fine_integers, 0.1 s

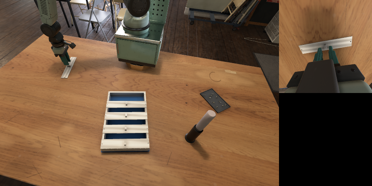R 178 -441 47, 0 0 -100, -98 -22 0, 24. Camera 777 154 651, -61 -11 -79, -22 97 4
17842,-44079,4687,24499,-19579,-17,2355

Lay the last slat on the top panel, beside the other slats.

17941,-44055,3087,24444,-19640,-7,2355
